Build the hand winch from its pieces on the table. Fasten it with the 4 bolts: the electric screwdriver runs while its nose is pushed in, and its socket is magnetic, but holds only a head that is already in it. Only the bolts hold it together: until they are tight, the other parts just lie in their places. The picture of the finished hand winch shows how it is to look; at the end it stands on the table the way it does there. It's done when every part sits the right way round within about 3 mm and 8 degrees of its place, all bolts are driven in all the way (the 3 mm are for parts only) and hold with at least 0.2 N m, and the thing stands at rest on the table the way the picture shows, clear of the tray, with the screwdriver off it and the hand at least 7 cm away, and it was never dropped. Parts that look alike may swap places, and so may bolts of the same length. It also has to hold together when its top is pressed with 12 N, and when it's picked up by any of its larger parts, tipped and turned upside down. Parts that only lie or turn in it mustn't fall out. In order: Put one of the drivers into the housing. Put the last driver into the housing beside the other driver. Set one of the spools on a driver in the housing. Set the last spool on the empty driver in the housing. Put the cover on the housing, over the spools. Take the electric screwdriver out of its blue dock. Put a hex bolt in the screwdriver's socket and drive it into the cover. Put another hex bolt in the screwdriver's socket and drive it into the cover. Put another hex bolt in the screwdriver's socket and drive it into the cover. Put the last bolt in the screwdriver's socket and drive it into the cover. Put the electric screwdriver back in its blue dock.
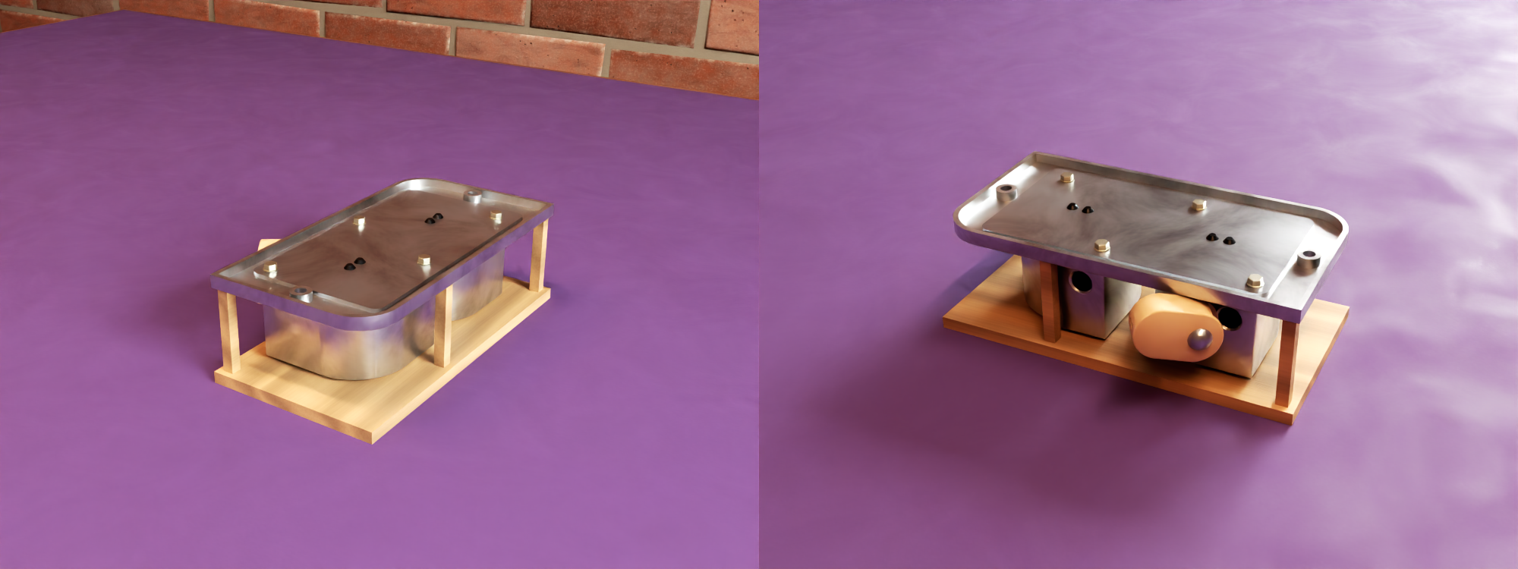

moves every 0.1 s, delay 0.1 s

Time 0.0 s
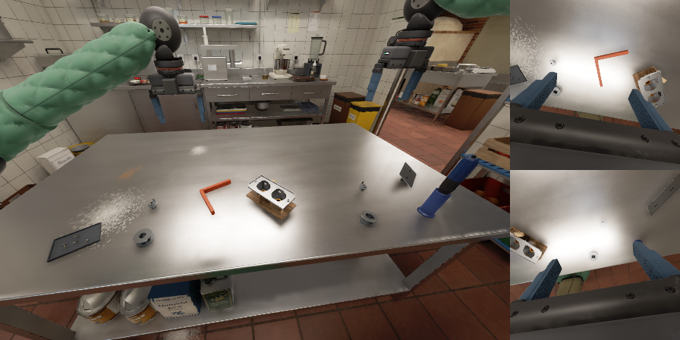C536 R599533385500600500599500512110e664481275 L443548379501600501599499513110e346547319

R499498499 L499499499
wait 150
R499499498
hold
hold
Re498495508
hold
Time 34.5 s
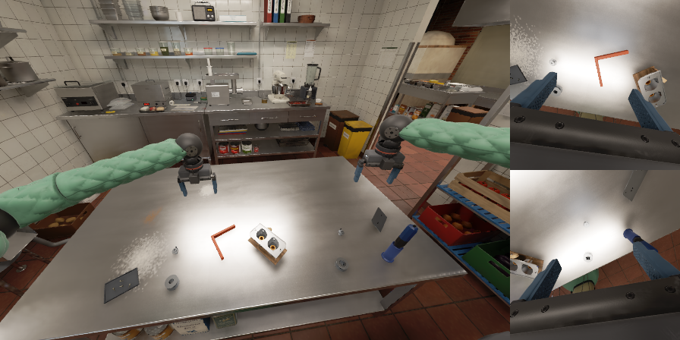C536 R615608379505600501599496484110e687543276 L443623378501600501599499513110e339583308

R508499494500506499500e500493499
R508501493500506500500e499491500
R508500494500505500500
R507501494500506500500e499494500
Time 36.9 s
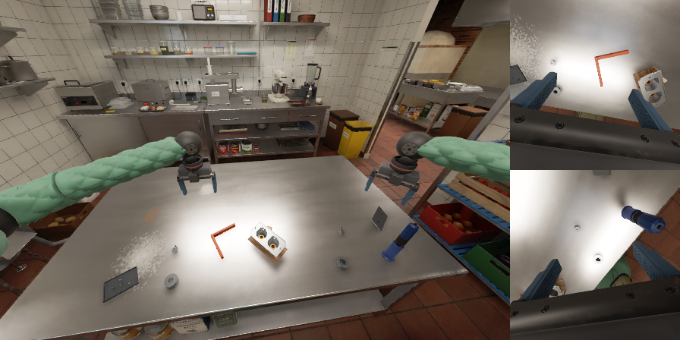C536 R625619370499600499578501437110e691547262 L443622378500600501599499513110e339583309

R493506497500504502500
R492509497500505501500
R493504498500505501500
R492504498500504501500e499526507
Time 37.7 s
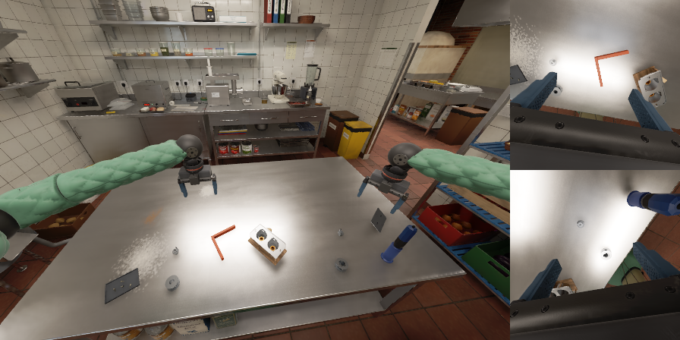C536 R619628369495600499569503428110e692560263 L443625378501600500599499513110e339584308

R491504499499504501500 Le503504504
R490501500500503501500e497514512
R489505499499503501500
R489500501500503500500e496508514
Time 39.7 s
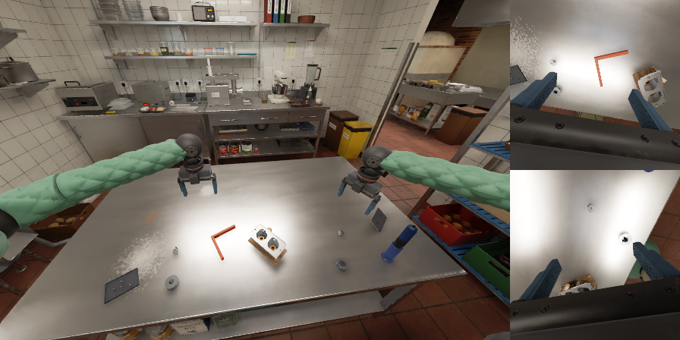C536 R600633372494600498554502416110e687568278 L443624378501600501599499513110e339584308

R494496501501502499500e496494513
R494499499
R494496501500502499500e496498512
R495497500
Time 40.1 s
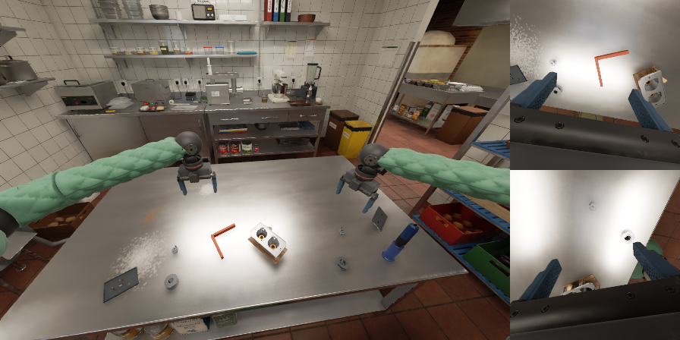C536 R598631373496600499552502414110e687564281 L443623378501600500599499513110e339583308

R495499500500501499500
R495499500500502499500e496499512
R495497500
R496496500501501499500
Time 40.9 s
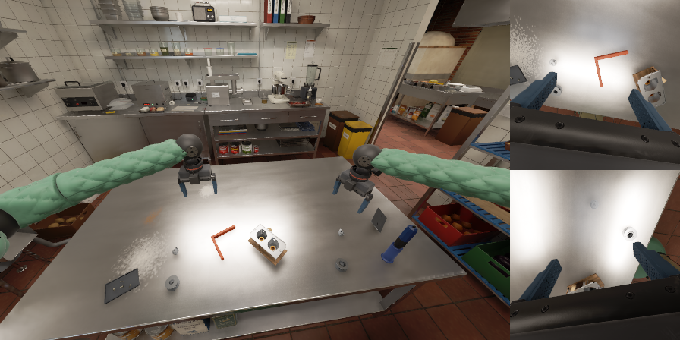C536 R595632374498600499548500412110e685564285 L443624378501600501599499513110e339583308

R498495500500501499500e496493510
R498500499500501499500 Le503506503
Re497494509
R498500498
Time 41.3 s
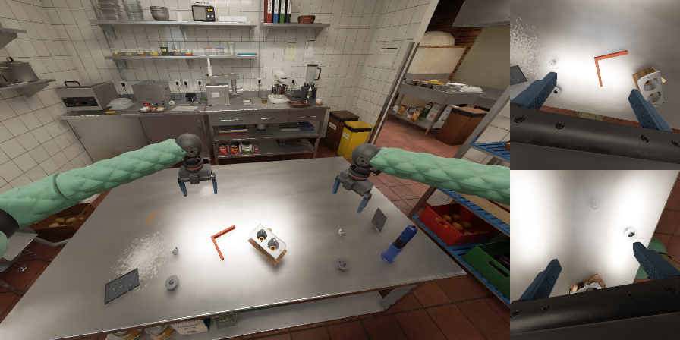C536 R594631374499600499547500412110e685562286 L443624378501600501599499513110e339583308

R498495500
R498499499500501499500
R498498499
hold
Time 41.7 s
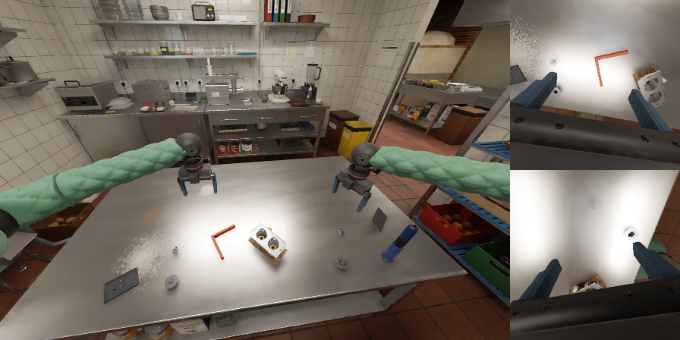C536 R594631375500600500546500411110e684561287 L443624378501600501599499513110e339584308

hold
R499498499
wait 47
R499498499500500500490 L499499499500500500493
R499501498 L498501498
R500505498500498500480 L497504495500500500486
R502516496501495500500 L491513490
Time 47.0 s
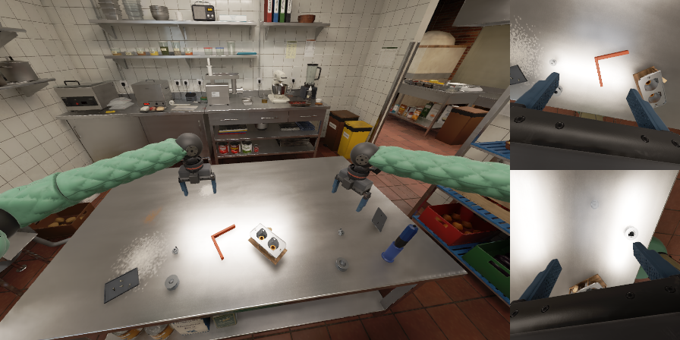C536 R594631375500600500546500411110e684561287 L443624378500600500599499513104e339584308

R504528494501491500490e498503504 L484524483500500500493
R505538492500488500500 L479532479
R505543492500487500492 L477536477501500499493
R506546491500487500500 L477537476
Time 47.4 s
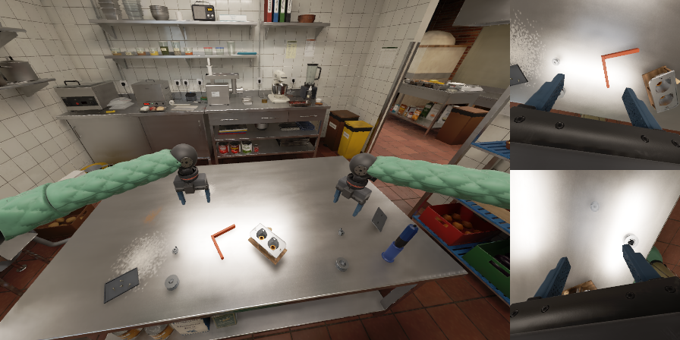C536 R595643373500600500557500418080e685562286 L437634372500600500599500513089e333587300

R506545492501487500500 L477537476500500500493
R506545492501486500500 L477536476
R505546492500486500500 L477536476500500500497e486507474
R505544493500487500500e494509513 L477538475
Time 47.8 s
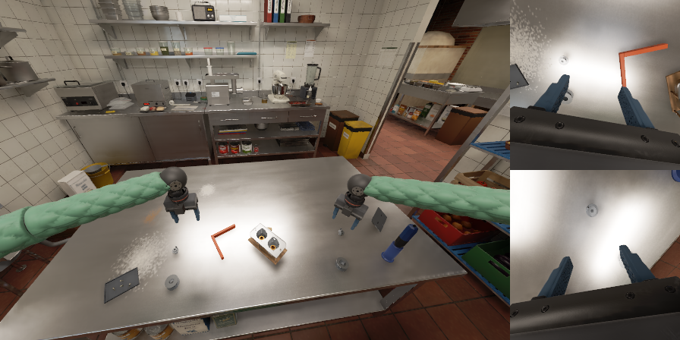C536 R598661370500600500570500429072e685567286 L429648363501600501599499513075e326593287

R504540494501488500500 L476538476
R503527496501492500500 L476537477
R502516496500495500500 L476538475
R501505498 L478536476
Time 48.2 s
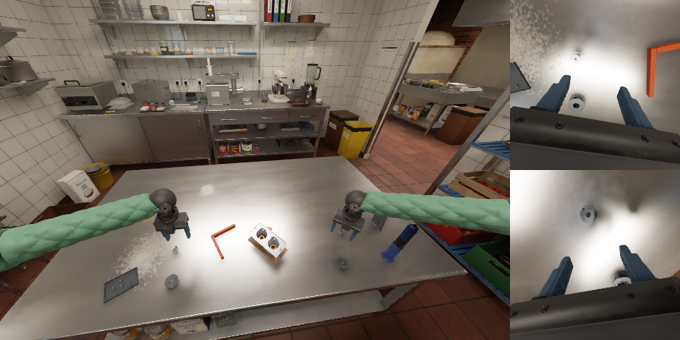C536 R600679367500600500582500443072e683570289 L419664353501600501599499513072e320594274

L479533478
L485523485
L491513491
L496505496
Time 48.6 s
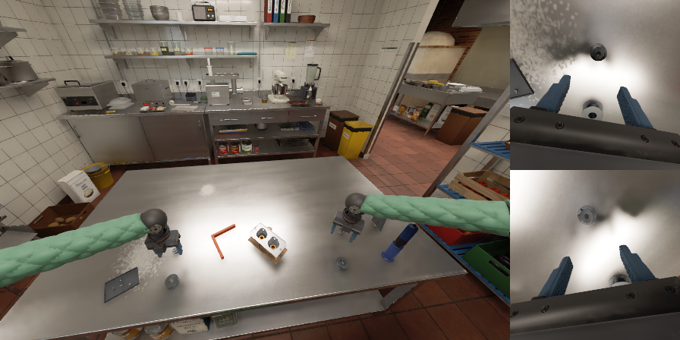C536 R601682367500600500584500446072e684570289 L410681344501600501599499513072e316596263

hold
L500499499
hold
hold
hold
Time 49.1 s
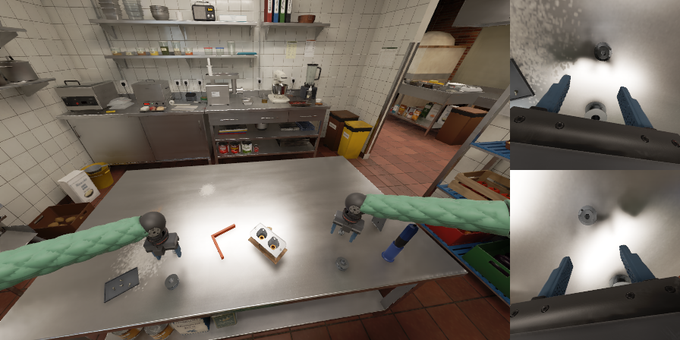C536 R601682367500600500584500446072e683570289 L409682343501600501599499513072e316596262

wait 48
L499499499500500500473
L499499501500502500500
L499499504500506500463e503498508
L499500510500514500500
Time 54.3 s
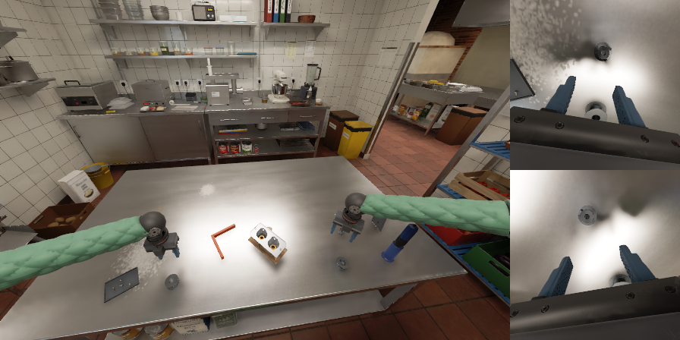C536 R601682367500600500584500446072e683570289 L409682343501600501599499512057e316596262

L498500517500523500500
L498502520500527500500
L497502520501526500500
L498504512501519500500
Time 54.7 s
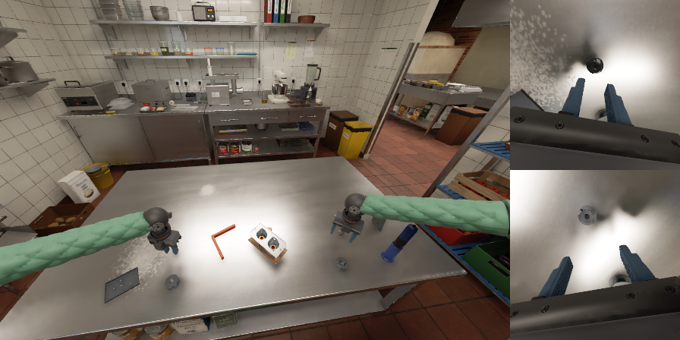C536 R601683367500600500584500446072e683570290 L408684349501600500599499487031e318596267

L498507506500511500500
L499508502500505500500
L499508500
R499498499 L500507500
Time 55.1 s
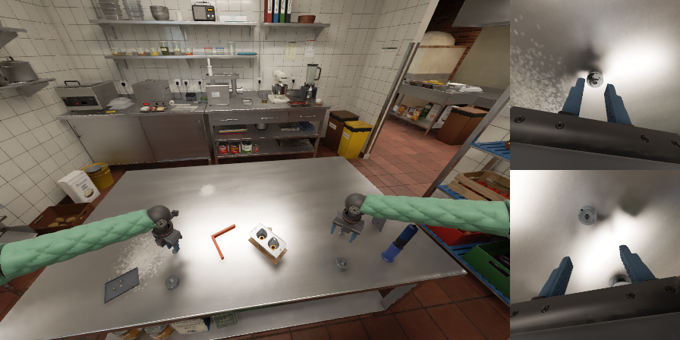C536 R601683367500600500584500446072e683570289 L408687354501600500593499463031e319597270

L500505500
L500503499
L499501499
L499500499
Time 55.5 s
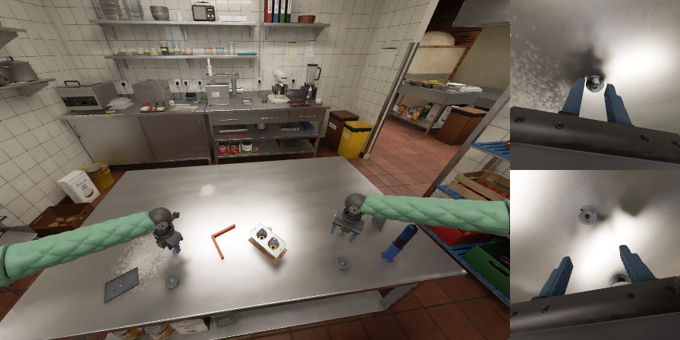C536 R601683367500600500584500446072e683570289 L408690354501600500593499462031e320599270

hold
L500499499
L500499500500500500469
hold
hold
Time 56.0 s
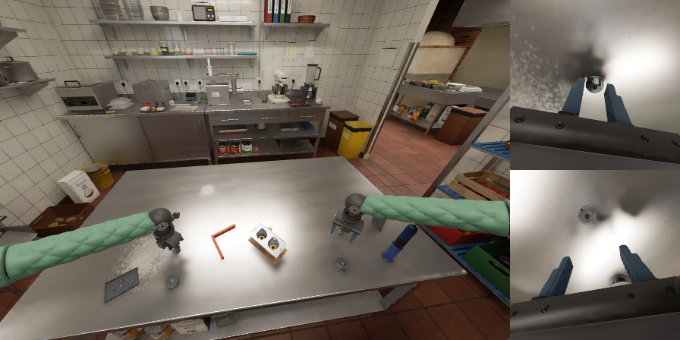C536 R601683367500600500584500446072e683570289 L408690354501600500593499462031e320599270

hold
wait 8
L499497499
L499494499
L502487499500501500500e500495506
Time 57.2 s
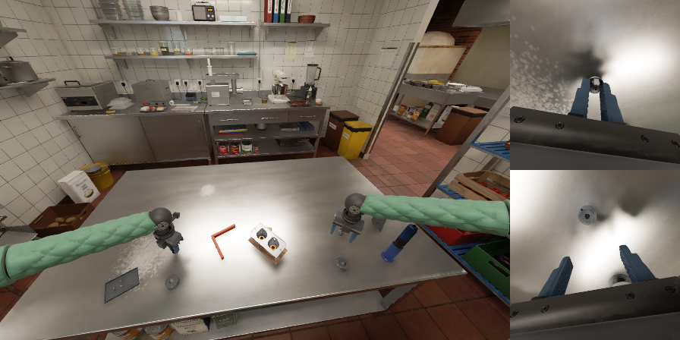C536 R601683367500600500584500446072e683570289 L408690354501600500593500462017e320599270

L506477500500502500500
L516471502500504500500
L527469503500507500500
L537470504500510500500
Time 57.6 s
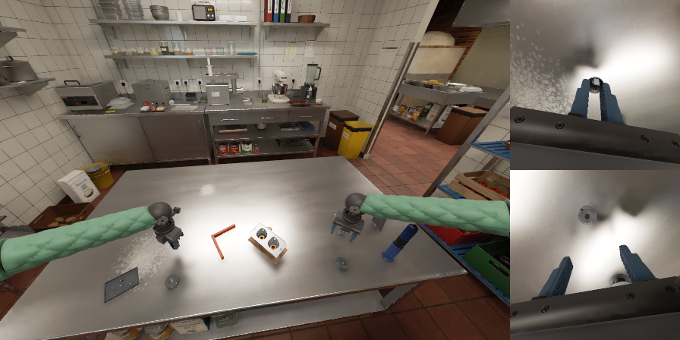C536 R601682367500600500584500446072e684570289 L411681355501600501591500459017e320595273

L541471506500511500500e518500535
L544472506499512499500
L544472506500512499500
L546476506500512500500
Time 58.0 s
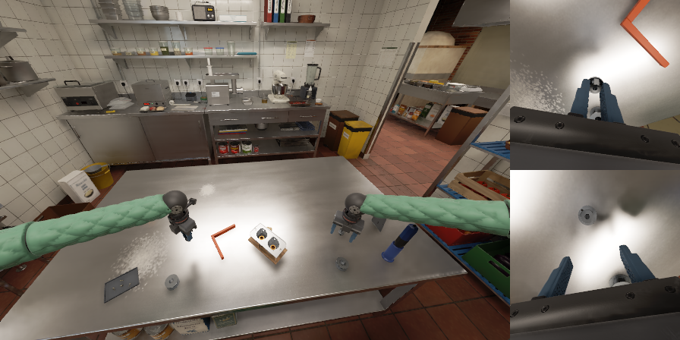C536 R601682367500600500584500446072e683570289 L429669357501600500584499445017e326595285

L547482506500512500500e530503542
L549488506500512500500
L551491507500512500500
L551493507500512500500
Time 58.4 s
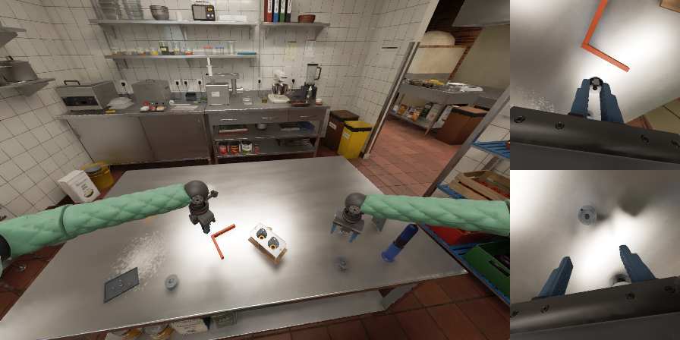C536 R601682367500600500584500446072e683570289 L447661360501600500574499433017e338596302

L552493506501512499500e541505539
L552496506501512499500
L551500506500512499500
L549507506500512500500
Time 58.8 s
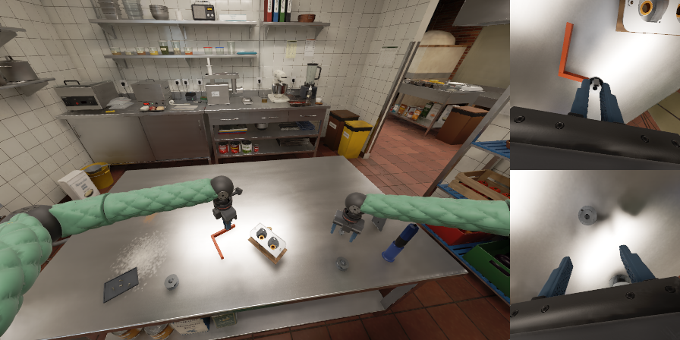C536 R600682367500600500584500446072e683570288 L472658364501600500559499419017e354598318

L546513506500511500500
L544516506500511499500e543509523
L541516505501510499500
L535516503501509500500
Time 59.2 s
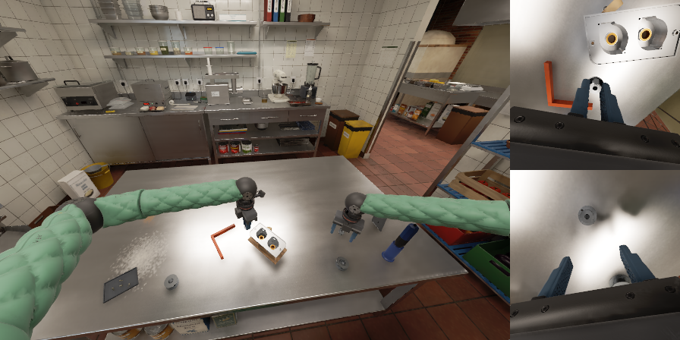C536 R600682367500600500584500446072e683570288 L490662366501600499546499411017e372602329

L526515502501507500500
L517512501501504499500
L510509500500503499500
L505506500
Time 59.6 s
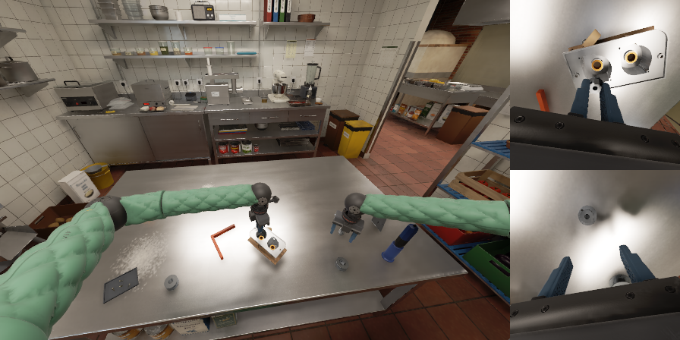C536 R600682367500600500584500446072e682570288 L505671368501600500534499406017e383606334

L502503500
L500501499
L499500499
hold
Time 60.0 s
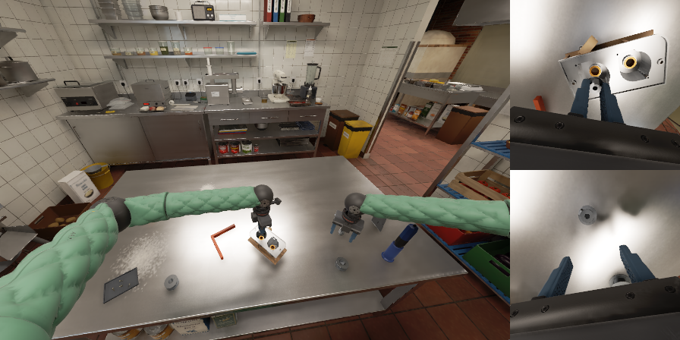C536 R600682367500600500584500446072e682570288 L507673369501600499533499405017e385608334

hold
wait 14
L500499499
L500501499
L500503498
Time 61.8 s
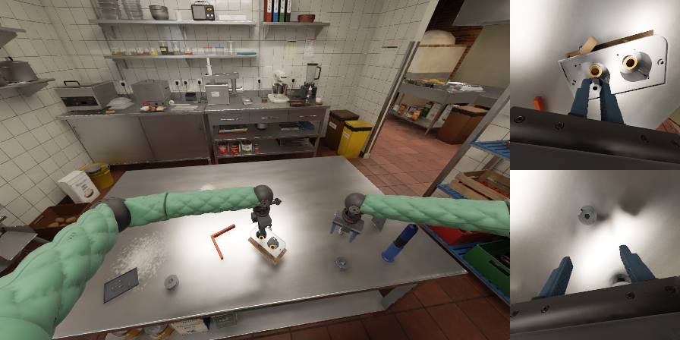C536 R600682367500600500584500446072e682570288 L507674369501600499533499405017e385608334

L500504498
L499505498
L499504499
L499504499
